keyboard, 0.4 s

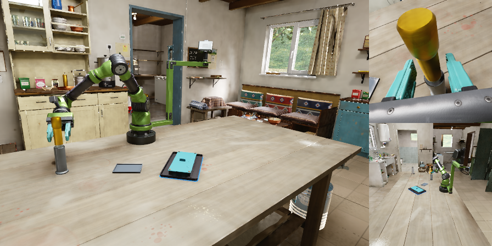R -485 289 819, 30 47 -83, -94 0 -34, 50. Camera 438, 1 25 97, 100 -3 0

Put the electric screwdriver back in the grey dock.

> a8 r6 w27
